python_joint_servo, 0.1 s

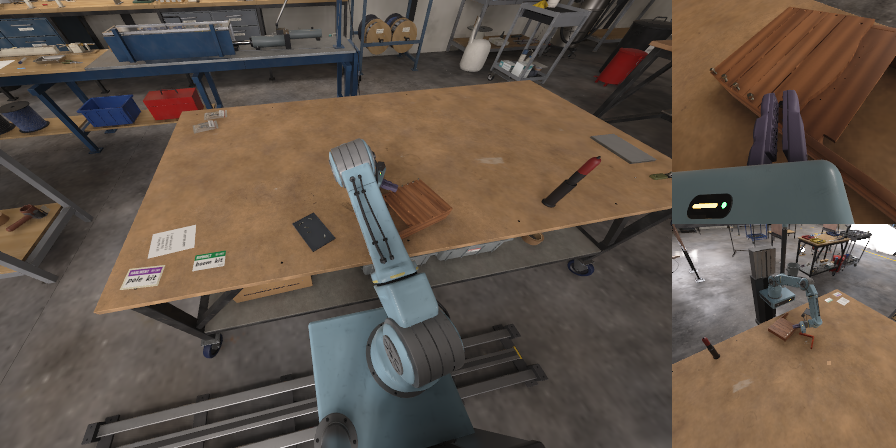R joints -8 67 -17 74 -84 110 -76, 591 -172 72, -49 -85 -20, -87 50 0, 6. Torso joints 454. Base. Camera 13 170 674, 60 -12 -79, -20 -98 0
arm.servo_j([-0.144, 1.177, -0.295, 1.287, -1.471, 1.919, -1.329])
arm.gripper.move(0.006)
torso.move(0.454)
base.move(0.000, 0.000, 0.000)

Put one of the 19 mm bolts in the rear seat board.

arm.servo_j([-0.144, 1.176, -0.294, 1.287, -1.470, 1.918, -1.328])
arm.gripper.move(0.000)
